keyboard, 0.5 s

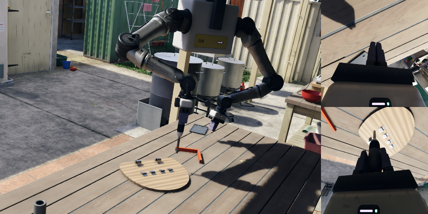R 175 539 1565, 0 100 -1, 2 -1 -100, 31. L 407 728 2006, -27 95 -18, -83 -33 -46, 2. Base. Camera 801, 4 30 95, 99 -13 0

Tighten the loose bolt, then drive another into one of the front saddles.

R> d90 r23 w76 e1 x31 L> d11 r15 s107 i17 q11 j13
